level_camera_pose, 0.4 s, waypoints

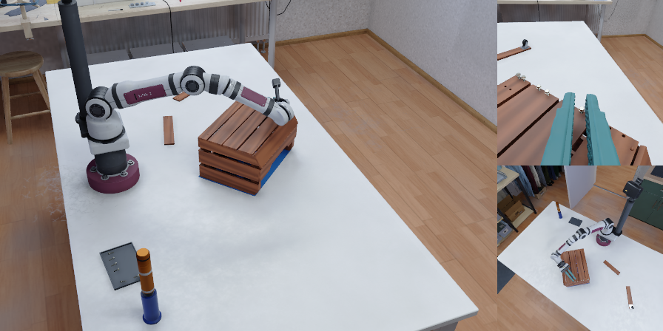R 96 949 1610, -8 35 93, 100 3 8, 11. Camera 1144, 1 61 79, 100 -2 0
R524737652492535593600503508011

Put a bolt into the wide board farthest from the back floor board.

R508735617502558581598515486011
